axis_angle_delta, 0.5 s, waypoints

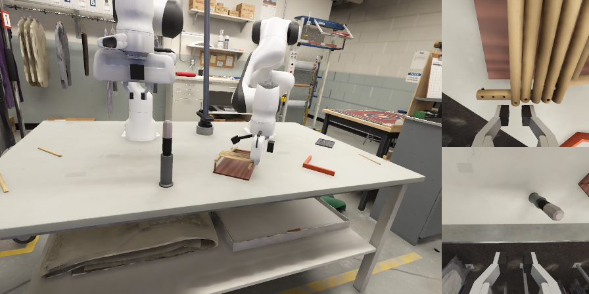R 598 -397 299, 0 1 -100, 1 100 1, 20. L 569 31 69, 0 1 -100, -80 60 0, 16. Camera 1292 -425 406, -87 36 -33, 35 93 10

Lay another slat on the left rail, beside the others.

right position: 0.0 0.0 0.0
left position: 0.4 0.3 0.0; rotation: -0.93 0.32 -0.18 0.9
